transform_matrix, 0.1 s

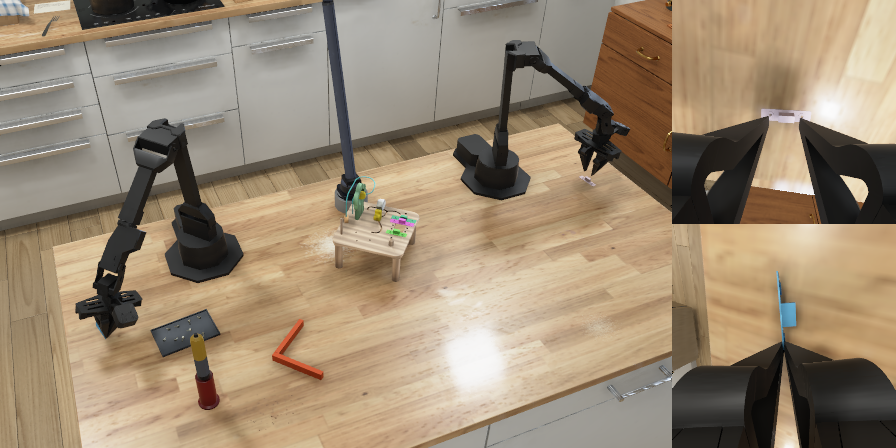R 270 -763 17, 7 -27 -96, -25 93 -28, 0. L 182 728 46, 0 0 -100, -99 -14 0, 28. Camera 1589 -671 1310, -73 28 -63, 37 93 -1
right matrix: -0.966 -0.250 0.072 0.270 -0.260 0.926 -0.275 -0.763 0.002 -0.284 -0.959 0.017; gripper: 0.000
left matrix: 0.142 -0.990 0.001 0.182 -0.990 -0.142 0.000 0.728 0.000 -0.001 -1.000 0.046; gripper: 0.028

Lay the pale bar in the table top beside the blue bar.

right matrix: -0.965 -0.251 0.072 0.270 -0.261 0.925 -0.275 -0.763 0.002 -0.285 -0.959 0.017
left matrix: 0.142 -0.990 0.001 0.181 -0.990 -0.142 0.000 0.729 0.000 -0.001 -1.000 0.040
